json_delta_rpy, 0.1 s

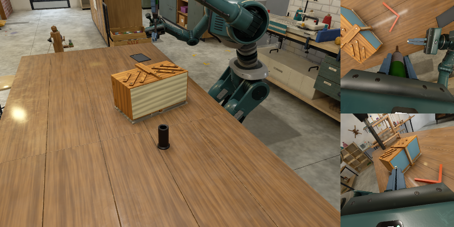R 440 -106 983, 9 97 -22, 96 -14 -24, 2. L 438 -40 1149, 0 0 -100, -34 -94 0, 31. Base. Camera 506 1301 1373, -9 -84 -53, -99 11 0

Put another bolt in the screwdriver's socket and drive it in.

{"right": {"position": {"x": -2.8, "y": 9.5, "z": 4.9}, "rotation": {"roll": 1.2, "pitch": -3.6, "yaw": 0.8}, "grip": 0.00}, "left": {"position": {"x": -1.5, "y": -4.8, "z": 0.7}, "grip": 0.01}}
